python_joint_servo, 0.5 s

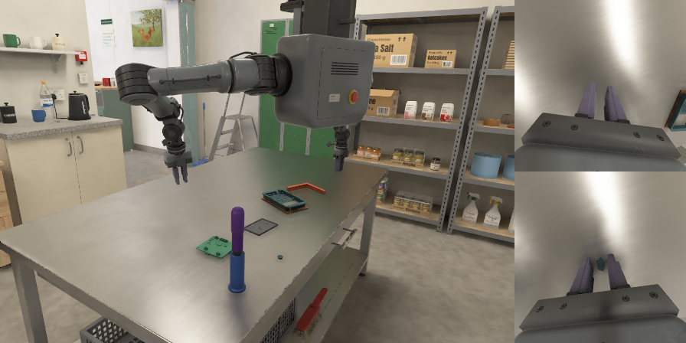R joints 71 58 -127 42 -41 28 -101, 408 -686 12, 0 0 -100, 19 -98 0, 28. L joints 77 76 -99 119 -60 -11 -61, 382 341 142, 13 -16 -98, -17 -98 13, 20. Torso joints 463. Base. Camera -763 881 561, 74 -60 -29, -62 -78 3
right.servo_j([1.232, 1.021, -2.215, 0.740, -0.721, 0.486, -1.763])
right.gripper.move(0.028)
left.servo_j([1.336, 1.328, -1.736, 2.081, -1.046, -0.200, -1.058])
left.gripper.move(0.020)
torso.move(0.463)
base.move(0.000, 0.000, 0.000)

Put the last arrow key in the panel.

right.servo_j([1.249, 1.034, -2.215, 0.761, -0.733, 0.475, -1.769])
right.gripper.move(0.025)
